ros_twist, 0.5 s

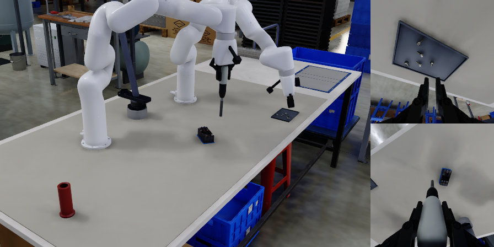R 443 57 289, 2 -1 -100, -45 -89 0, 36. L 602 480 71, 21 11 -97, -47 88 0, 13. Camera 1234 -1352 788, -52 75 -41, 82 58 2

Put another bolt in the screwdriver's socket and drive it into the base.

right_twist: {linear: {x: 0.000, y: 0.000, z: 0.000}, angular: {x: 0.00, y: 0.00, z: 0.00}}
right_gripper: {position: 0.000}
left_twist: {linear: {x: 0.000, y: 0.000, z: -0.027}, angular: {x: 0.00, y: 0.00, z: 0.00}}
left_gripper: {position: 0.013}
